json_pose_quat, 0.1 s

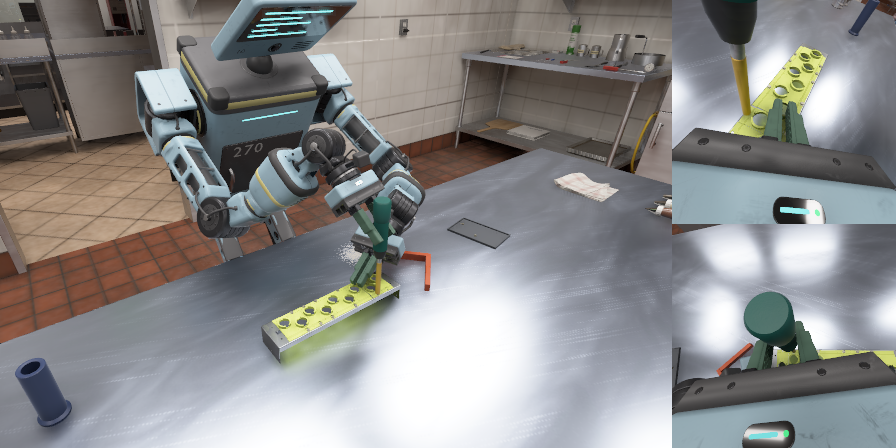R 690 -47 197, 71 15 -69, 19 -98 -2, 29. L 642 -64 65, 31 -84 -45, -94 -34 -1, 7. Base. Camera 1175 -519 601, -70 52 -49, 60 80 0
{"right": {"position": [0.690, -0.047, 0.197], "rotation": [0.047, -0.914, -0.085, -0.393], "gripper": 0.029}, "left": {"position": [0.642, -0.064, 0.065], "rotation": [0.299, 0.696, -0.490, 0.431], "gripper": 0.007}, "base": [0.000, 0.000, 0.000]}

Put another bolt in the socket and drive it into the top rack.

{"right": {"rotation": [0.038, -0.915, -0.088, -0.393], "gripper": 0.000}, "left": {"position": [0.642, -0.063, 0.059], "rotation": [0.297, 0.700, -0.491, 0.425], "gripper": 0.009}}
